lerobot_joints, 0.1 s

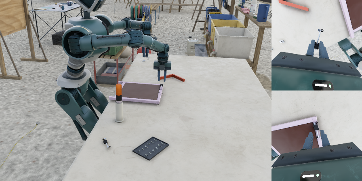R joints 97 -7 -119 64 -70 67 154, 490 74 78, 0 0 -100, 100 1 0, 26. L joints 75 71 -71 128 -91 97 8, 350 284 172, 0 0 -100, -74 -68 0, 16. Torso joints 353. Base. Camera 602 -1594 738, -15 90 -41, 99 17 1
{"right_j1.pos": 96.9, "right_j2.pos": -7.4, "right_j3.pos": -118.8, "right_j4.pos": 63.5, "right_j5.pos": -69.5, "right_j6.pos": 67.3, "right_j7.pos": 154.2, "right_grip.pos": 24, "left_j1.pos": 74.8, "left_j2.pos": 71.5, "left_j3.pos": -70.6, "left_j4.pos": 127.7, "left_j5.pos": -90.8, "left_j6.pos": 96.8, "left_j7.pos": 7.9, "left_grip.pos": 15, "t1.pos": 353.3, "forward.pos": 0.0, "left.pos": 0.0, "turn_left.pos": 0.0}

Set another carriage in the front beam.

{"right_j1.pos": 96.9, "right_j2.pos": -7.4, "right_j3.pos": -118.8, "right_j4.pos": 63.5, "right_j5.pos": -69.5, "right_j6.pos": 67.2, "right_j7.pos": 154.2, "right_grip.pos": 24, "left_j1.pos": 74.9, "left_j2.pos": 70.9, "left_j3.pos": -70.6, "left_j4.pos": 127.9, "left_j5.pos": -90.9, "left_j6.pos": 97.1, "left_j7.pos": 6.6, "left_grip.pos": 0, "t1.pos": 353.3, "forward.pos": 0.0, "left.pos": -0.1, "turn_left.pos": 0.0}
